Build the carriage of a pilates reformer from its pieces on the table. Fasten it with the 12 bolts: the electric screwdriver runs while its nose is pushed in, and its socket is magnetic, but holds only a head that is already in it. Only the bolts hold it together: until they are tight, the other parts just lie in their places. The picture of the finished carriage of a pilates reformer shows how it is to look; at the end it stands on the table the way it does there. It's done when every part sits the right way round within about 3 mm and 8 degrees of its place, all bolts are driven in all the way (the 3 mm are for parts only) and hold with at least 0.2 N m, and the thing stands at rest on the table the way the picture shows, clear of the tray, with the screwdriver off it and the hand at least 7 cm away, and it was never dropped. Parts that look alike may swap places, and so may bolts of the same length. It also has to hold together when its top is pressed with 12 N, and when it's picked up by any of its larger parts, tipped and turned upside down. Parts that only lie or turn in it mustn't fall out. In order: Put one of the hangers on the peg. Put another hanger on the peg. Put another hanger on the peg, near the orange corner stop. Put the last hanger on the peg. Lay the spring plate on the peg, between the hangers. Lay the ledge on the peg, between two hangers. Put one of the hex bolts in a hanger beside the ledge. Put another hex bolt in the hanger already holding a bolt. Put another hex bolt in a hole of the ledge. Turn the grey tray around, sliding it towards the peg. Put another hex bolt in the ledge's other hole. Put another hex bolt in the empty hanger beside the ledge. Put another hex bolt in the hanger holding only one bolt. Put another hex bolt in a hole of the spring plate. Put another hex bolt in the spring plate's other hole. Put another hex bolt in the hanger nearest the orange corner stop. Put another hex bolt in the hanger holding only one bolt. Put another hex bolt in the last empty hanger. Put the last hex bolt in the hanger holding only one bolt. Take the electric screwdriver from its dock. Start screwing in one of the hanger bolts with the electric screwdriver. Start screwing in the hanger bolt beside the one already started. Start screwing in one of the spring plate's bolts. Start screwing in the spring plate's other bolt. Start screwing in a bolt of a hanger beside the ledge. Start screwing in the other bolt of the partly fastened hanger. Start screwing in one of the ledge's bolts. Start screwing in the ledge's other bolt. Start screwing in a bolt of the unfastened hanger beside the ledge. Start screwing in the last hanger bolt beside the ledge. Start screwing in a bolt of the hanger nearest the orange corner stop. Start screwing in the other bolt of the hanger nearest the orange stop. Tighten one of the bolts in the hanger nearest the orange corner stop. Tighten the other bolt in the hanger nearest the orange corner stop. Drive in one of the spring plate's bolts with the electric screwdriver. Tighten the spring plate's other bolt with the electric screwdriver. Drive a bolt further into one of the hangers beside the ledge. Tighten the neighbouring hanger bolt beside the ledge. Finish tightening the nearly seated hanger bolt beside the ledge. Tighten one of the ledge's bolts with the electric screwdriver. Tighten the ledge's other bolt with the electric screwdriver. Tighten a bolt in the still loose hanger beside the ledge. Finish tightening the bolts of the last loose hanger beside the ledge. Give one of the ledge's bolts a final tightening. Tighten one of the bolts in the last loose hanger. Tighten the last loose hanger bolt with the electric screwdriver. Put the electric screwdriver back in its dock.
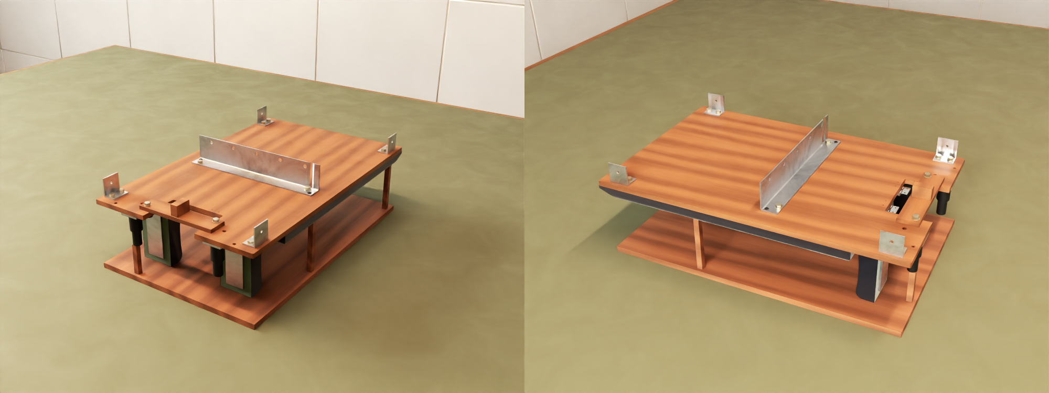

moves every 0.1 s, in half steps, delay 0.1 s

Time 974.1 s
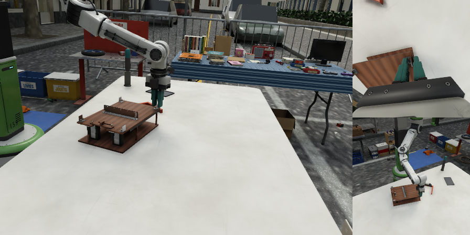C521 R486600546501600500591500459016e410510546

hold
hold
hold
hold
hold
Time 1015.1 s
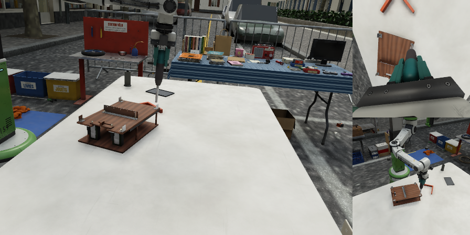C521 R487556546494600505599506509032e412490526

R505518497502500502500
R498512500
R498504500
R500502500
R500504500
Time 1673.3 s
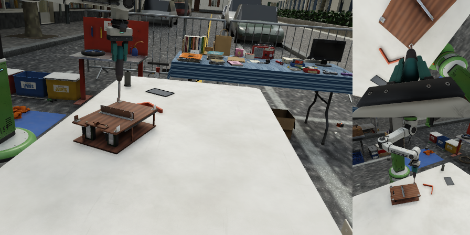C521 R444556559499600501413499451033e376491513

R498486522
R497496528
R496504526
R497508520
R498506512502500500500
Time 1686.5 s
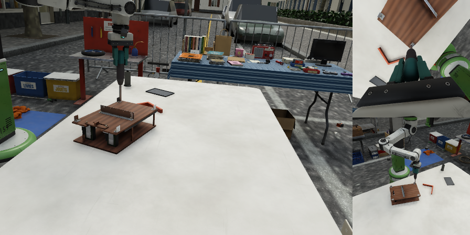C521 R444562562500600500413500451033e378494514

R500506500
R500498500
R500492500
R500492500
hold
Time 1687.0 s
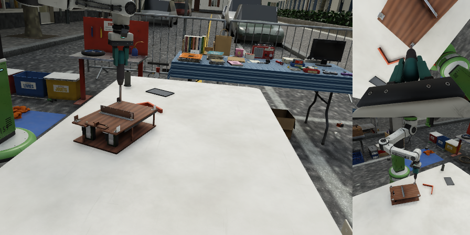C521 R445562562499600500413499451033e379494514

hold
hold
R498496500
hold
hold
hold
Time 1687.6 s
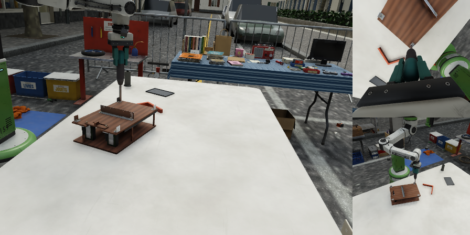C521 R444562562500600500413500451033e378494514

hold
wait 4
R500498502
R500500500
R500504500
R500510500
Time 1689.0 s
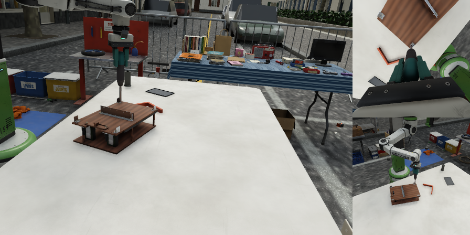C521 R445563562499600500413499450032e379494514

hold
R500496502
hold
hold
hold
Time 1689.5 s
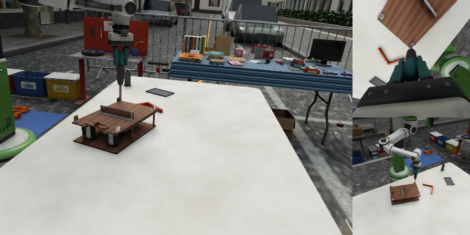C521 R445562562499600500413499451033e379494514

hold
hold
hold
hold
hold
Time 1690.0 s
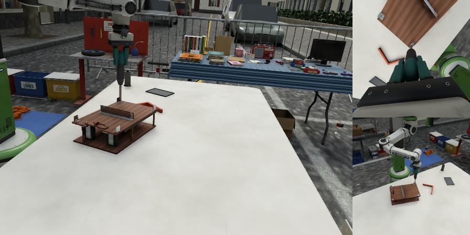C521 R445562562499600500413499451033e379494514

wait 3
R498500500
R498502498
R498506498
R500512500
hold
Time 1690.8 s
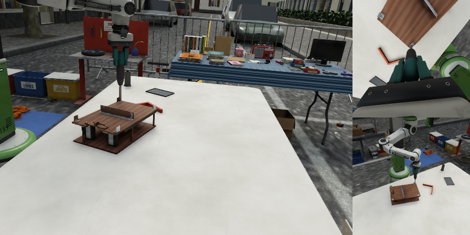C521 R444562562500600501413500451033e378494514

hold
R498498498
R498492500
R498492500
hold
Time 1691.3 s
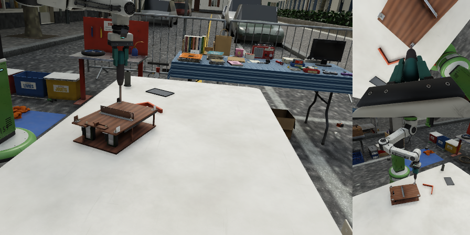C521 R444562562500600500413500451032e378494514

hold
hold
hold
R500498502
hold
hold
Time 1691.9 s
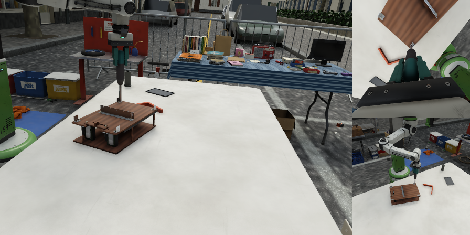C521 R444562562500600500413500451032e378494514

hold
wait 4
R498496500
R498492500
R498488500
R500484500
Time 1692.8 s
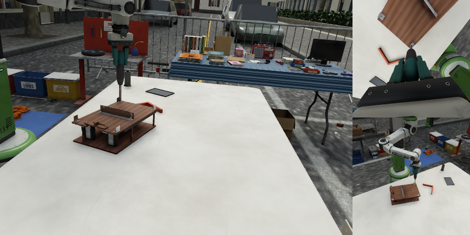C521 R444562562500600500413500451032e378494514

hold
hold
R500494502
hold
hold
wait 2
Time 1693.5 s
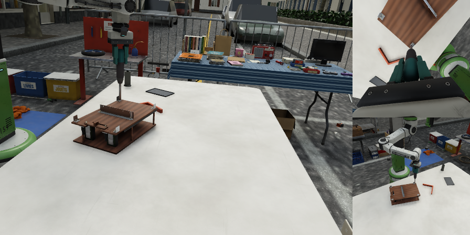C521 R444560562499600500413499451032e378492514

hold
hold
hold
R498502500
R498504500
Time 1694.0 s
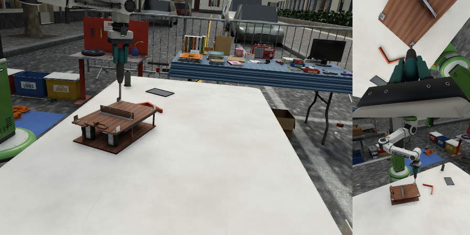C521 R444560562499600500413500451032e378492514

R500504500
R500504500
hold
R500500500
hold
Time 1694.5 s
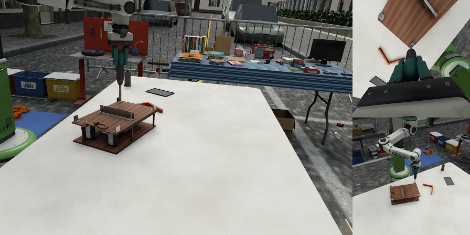C521 R444561562500600500413500451032e378493514

R500498502
hold
hold
hold
hold
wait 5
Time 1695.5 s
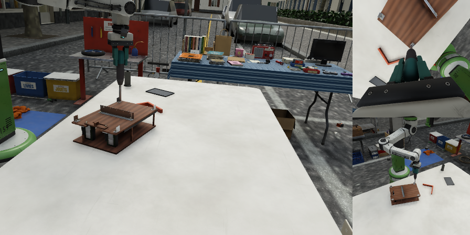C521 R444562562500600500413500451032e378493514

hold
hold
hold
hold
hold
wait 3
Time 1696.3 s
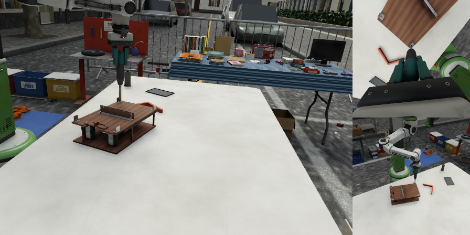C521 R444562562500600500413500451032e378493514

hold
hold
hold
hold
hold
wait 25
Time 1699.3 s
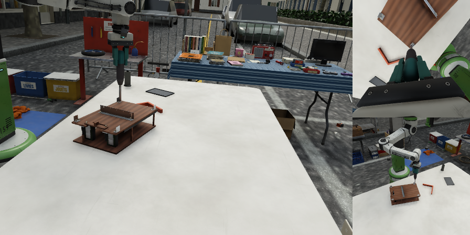C521 R444562562500600500413500451032e378493514

hold
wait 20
R500492502
R500482502
R498476502
hold
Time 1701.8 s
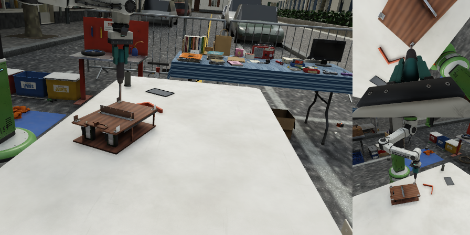C521 R444560562499600500413500451032e378493514

hold
R500498500
hold
hold
hold
hold
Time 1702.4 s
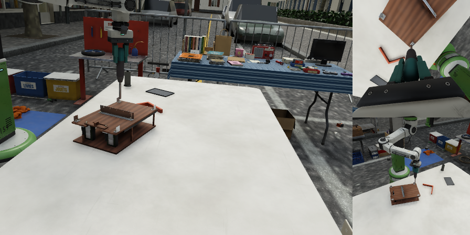C521 R444559562500600500413500451032e378492513

hold
hold
hold
hold
hold
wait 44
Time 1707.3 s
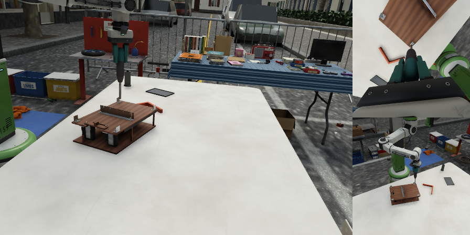C521 R444559562500600500413500451032e378492513

hold
hold
hold
hold
hold
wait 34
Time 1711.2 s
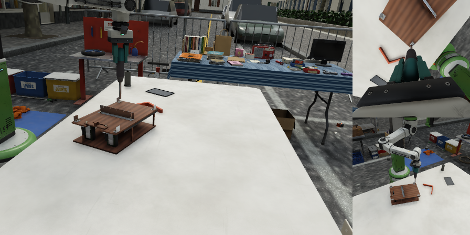C521 R444559562500600500413500451032e378492513

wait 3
R500496500
R500490498
R500480498
R501470496
R499462492498504500500
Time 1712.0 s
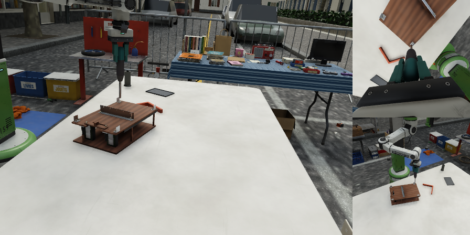C521 R444557562499600500413500451032e378491513

R494466477498510500500
R487476459500516500500
R478490437500526500500e441502492
R470500426500532500500
R465504419500534500500
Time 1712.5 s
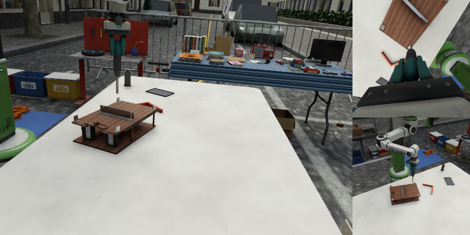C521 R443551555499600500409499459032e371487512

R466504417500536500500
R468506417500534500500
R473506424500530500500
R480504440500524500500
R487502459500518500500
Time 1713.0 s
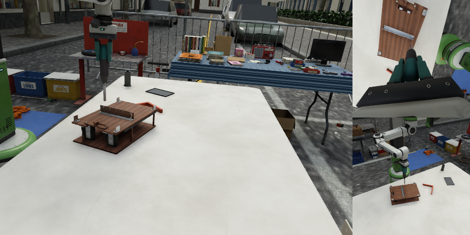C521 R434552533500600500400500490032e353488512

R491498480
hold
hold
R500498500
hold
hold
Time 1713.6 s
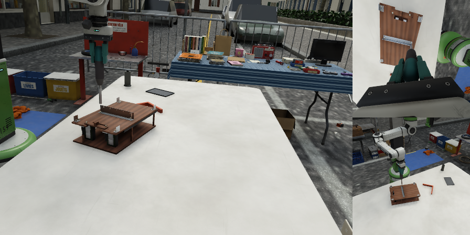C521 R431553525500600500400500501032e350488512

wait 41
R500498498
R502498490
R501500482
R500506486498500500500
R501514496
R500518500
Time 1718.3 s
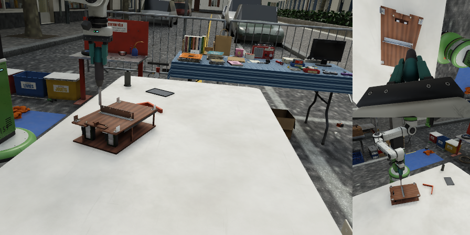C521 R431554523500600500400500501032e350488512

R500518498
R500516500
R500514502
R500510502
R498504500
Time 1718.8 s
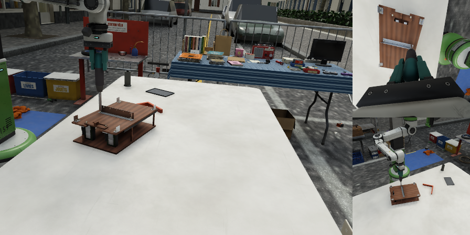C521 R431559523500600500400500501032e350491513

R498502500
hold
R500500500
R500500500500500500500
hold
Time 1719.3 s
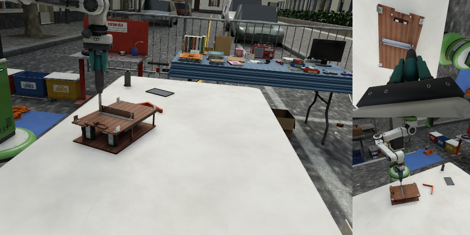C521 R431560523500600500400500501032e350492513

hold
hold
hold
hold
hold
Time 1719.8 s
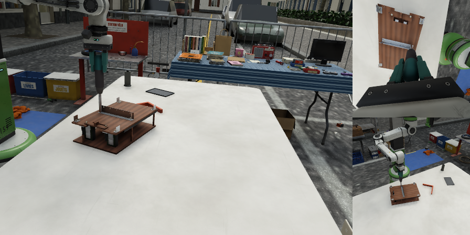C521 R431561523500600500400500501032e350492513

hold
R500498500
hold
R498500500
hold
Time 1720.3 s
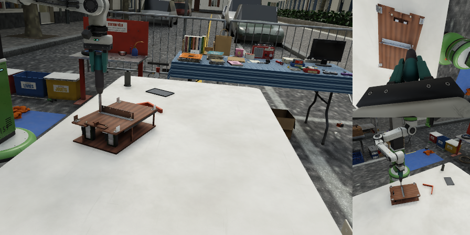C521 R431561523500600500400500501032e350492513

hold
hold
hold
hold
hold
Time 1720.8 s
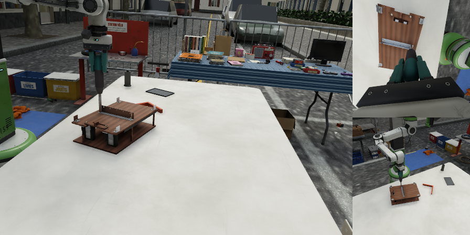C521 R431561523500600500400500501032e350492513

hold
hold
R500502500
R500506500
R500510500
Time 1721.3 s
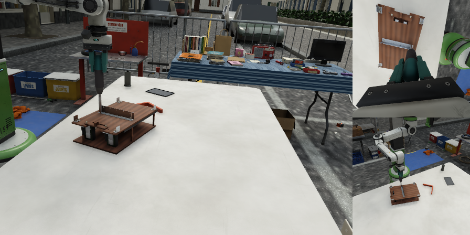C521 R431561523500600500400500501032e350492513

hold
hold
hold
hold
R500498502
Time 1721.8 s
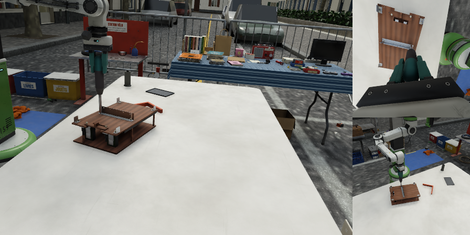C521 R431562523500600500400500501032e350492513

R500492502
hold
R500498500
R500504500
R500510502
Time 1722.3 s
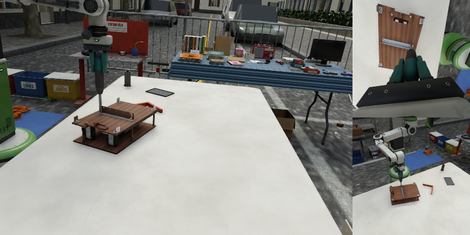C521 R431561523500600500400500501032e350492513

hold
hold
R498506500
R498504500
R498498500
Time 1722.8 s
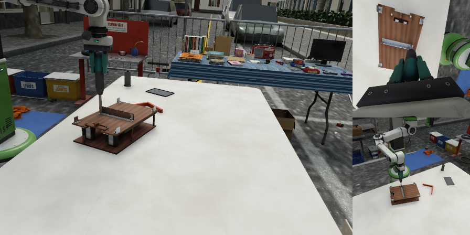C521 R431562523500600500400500501032e350492513

R500494502
hold
R500500502
R498506500
R498510500
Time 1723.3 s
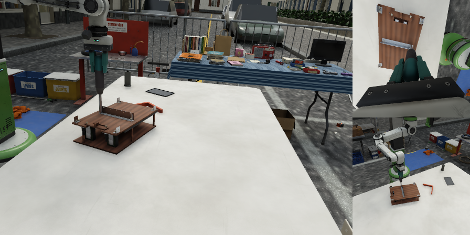C521 R431561523500600499400500501032e350492513

hold
hold
hold
hold
R500496502
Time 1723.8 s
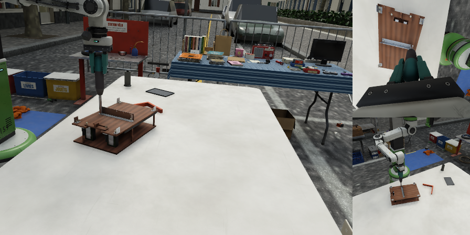C521 R431562523500600500400500501032e350492513

R500490502
hold
hold
hold
R498498500
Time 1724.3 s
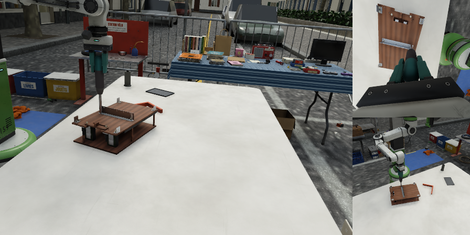C521 R431562523500600499400500501032e350492513

hold
hold
hold
hold
hold
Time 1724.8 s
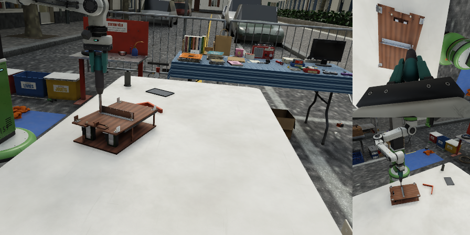C521 R431561523501600500400501501032e350492513

hold
hold
hold
R500500500502502502500
R500504500
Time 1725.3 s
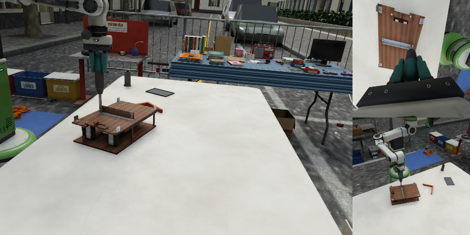C521 R431561523501600500400501501032e350492513

R500510500500502502500
R500510502
R500508502500502502500
hold
R498504500500502500500
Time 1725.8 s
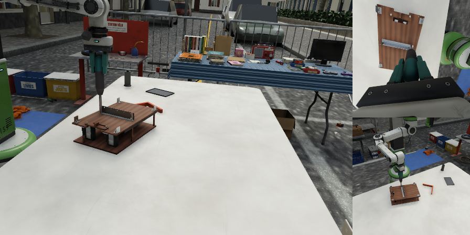C521 R432562523500600500400500503032e350492513

R498498500
R498492500502502502500
R500492500500502502500
hold
R498494500500502500500
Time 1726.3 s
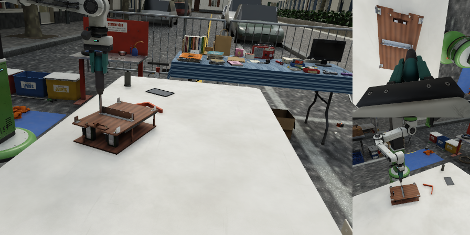C521 R431562523500600500400500504032e350492513

hold
R500496500500502502500
R500496502500502502500
hold
R498498500
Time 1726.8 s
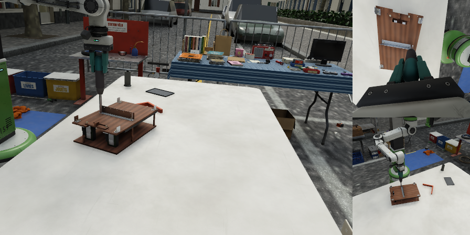C521 R432561523500600500400500506032e350492513

hold
hold
hold
hold
hold
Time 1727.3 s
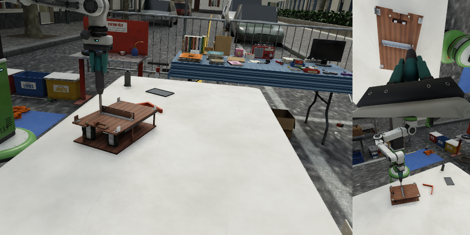C521 R431561523500600500400500506032e350492513

hold
R500500502500502502500
R500502502
R498508500
R498512500502502500500
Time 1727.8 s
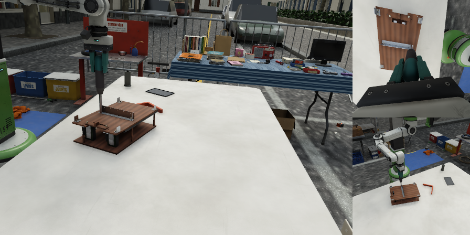C521 R432561523500600500400500507032e350492513

hold
R500506500500502502500
R500504500500502502500
R500502500
R498496502500502500500
